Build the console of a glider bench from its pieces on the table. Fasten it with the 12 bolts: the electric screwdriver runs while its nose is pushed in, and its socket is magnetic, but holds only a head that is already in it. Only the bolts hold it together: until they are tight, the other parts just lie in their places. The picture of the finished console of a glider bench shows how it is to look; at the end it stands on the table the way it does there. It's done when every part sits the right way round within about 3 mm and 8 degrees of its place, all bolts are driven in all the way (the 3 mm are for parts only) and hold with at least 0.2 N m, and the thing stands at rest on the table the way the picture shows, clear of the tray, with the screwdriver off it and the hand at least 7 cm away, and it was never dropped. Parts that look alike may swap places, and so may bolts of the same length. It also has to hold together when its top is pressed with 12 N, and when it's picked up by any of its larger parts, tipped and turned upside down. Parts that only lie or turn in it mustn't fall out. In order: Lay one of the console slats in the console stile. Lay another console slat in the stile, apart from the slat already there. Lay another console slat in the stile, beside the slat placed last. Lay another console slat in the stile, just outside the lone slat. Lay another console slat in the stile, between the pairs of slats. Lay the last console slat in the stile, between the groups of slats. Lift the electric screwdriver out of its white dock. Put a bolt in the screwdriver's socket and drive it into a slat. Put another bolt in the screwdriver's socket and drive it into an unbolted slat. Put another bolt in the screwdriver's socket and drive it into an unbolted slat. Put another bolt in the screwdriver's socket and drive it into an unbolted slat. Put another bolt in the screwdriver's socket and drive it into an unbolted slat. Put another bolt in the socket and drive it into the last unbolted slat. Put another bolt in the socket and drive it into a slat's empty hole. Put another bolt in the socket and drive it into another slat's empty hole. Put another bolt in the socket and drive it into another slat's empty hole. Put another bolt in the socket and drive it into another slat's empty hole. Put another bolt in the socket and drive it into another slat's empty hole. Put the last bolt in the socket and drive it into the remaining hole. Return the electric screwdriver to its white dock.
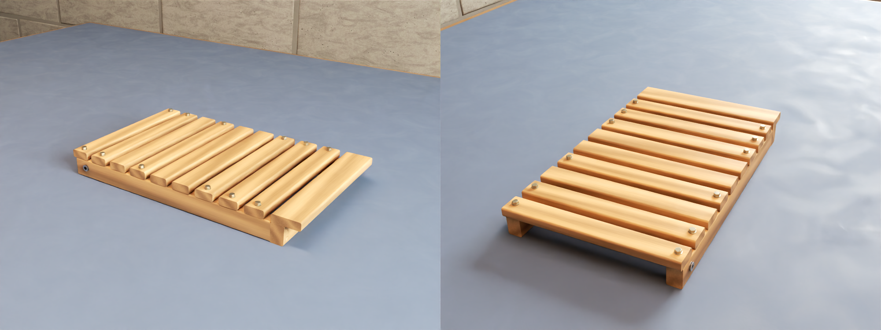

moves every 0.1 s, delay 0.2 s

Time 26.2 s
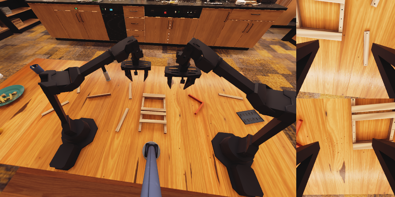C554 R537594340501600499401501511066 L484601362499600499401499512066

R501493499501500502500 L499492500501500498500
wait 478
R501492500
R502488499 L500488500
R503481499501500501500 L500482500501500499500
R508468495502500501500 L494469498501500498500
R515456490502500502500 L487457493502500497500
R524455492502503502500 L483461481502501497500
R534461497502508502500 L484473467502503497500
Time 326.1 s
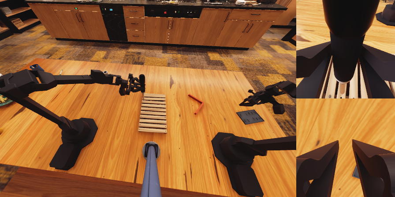C554 R656638341480597512590513542017 L495613360595531497494507400030

R550526471492516489500 L502484501
R532535475494510492500
R514538480 L501485500
R505535486498502498500
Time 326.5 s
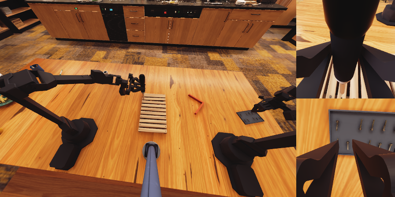C554 R674645331495600504598504521017 L495613360595531497494508400030

R501526491
R500519493
R500512495
R500508496
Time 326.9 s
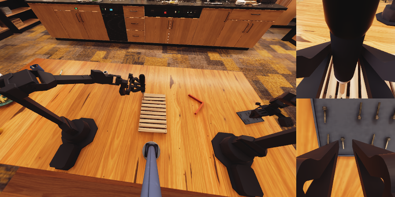C554 R676656327497600501598503518017 L495613360595531497494508400030

R501505497
R501504498
hold
hold
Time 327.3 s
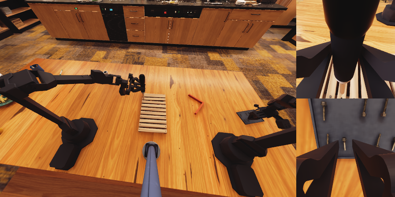C554 R676659326497600501598502518017 L495613360595531497494508400030

R502498501501500499500
R503496502
R503496502502500498500
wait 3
R502495502
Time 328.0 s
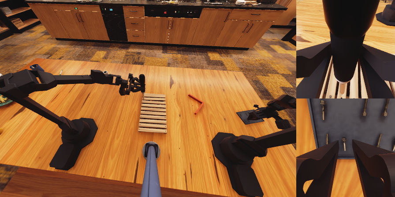C554 R676659325498600501598502518017 L495613360595531497494508400030

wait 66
R502496501501500499492 L501487501
R501501500 L500493501500500498500
R500505498500500500500 L498499501
R500508496 L497503502499499498500
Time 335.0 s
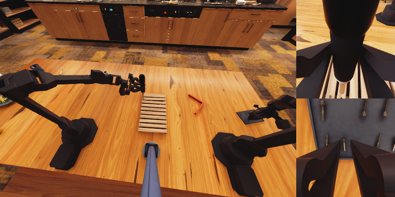C554 R676659325498600501598502518008 L495613360595530497494508401030

R500508496 L497504503
R501507496 L498501502
R501505497 L499499502
L500497501500500498500
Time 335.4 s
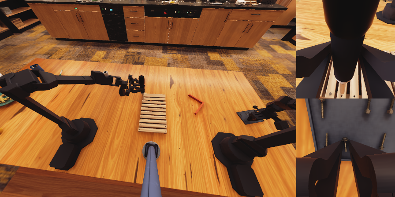C554 R676661324497600501598502518008 L494616361595531497494507400030

R501501499500500499492 L500496501
R502499500501500499500 L500496501
R502498501 L501497500
R503497501 L500499500
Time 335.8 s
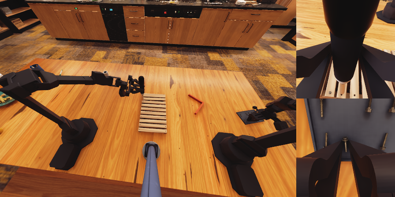C554 R676662324498600501598502518003 L494617361595530497494507400030

L500500500
L500500500
R503495502 L500499500
R504488503502501498500 L501495501502500499500
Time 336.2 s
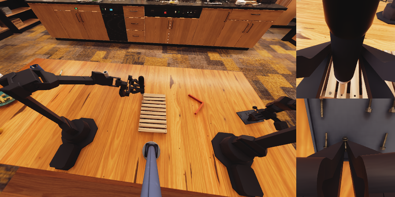C554 R676662324498600501598502519002 L494617361595530497495507400030

R505479504 L501492501
R506469504
R506463504503500497500 L501491501503500498500
R505465503
